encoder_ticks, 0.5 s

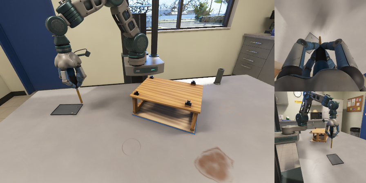R joints 10 50 22 98 0 59 -45, 423 -371 175, 0 0 -100, 97 -25 0, 16, tips 0 -17 154, 17 0 155, 0 18 155, -17 0 155. Torso joints 571. Base. Camera 1024 -125 448, -86 10 -51, 14 99 -4
2157,2619,2301,3168,2047,2723,1533,16,0,-17,154,17,0,155,0,18,155,-17,0,155,571,0,0,2048

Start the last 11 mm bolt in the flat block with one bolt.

2242,2584,2397,3099,2045,2692,1280,1,1,1,143,-13,-1,134,2,-16,130,14,-1,133,571,0,0,2048
